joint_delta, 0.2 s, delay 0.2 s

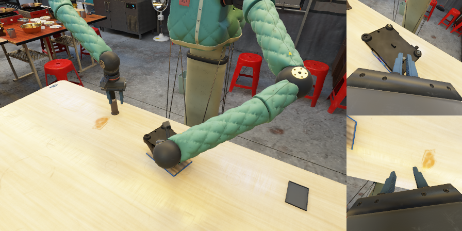R joints 90 44 -120 119 -106 64 49, 614 -164 182, 0 0 -100, 50 -87 0, 46. L joints 61 39 -81 77 -63 106 -119, 708 229 168, -78 -29 -56, -37 93 3, 11. Torso joints 850. Camera 1282 542 797, -70 -40 -60, -50 86 2

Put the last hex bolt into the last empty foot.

R500500500500499500501501 L519397448378609529454489
